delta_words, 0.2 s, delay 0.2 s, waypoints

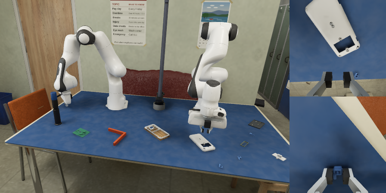R -648 661 1485, 1 100 0, -56 0 83, 16. L 355 561 936, 0 100 -1, 97 0 -24, 19. Camera 681, 1 36 93, 100 -2 0

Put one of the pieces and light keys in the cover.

R right 22 up 52 near 34 tipaway 0 close 6 L right 11 down 11 near 65 cw 1 open 11
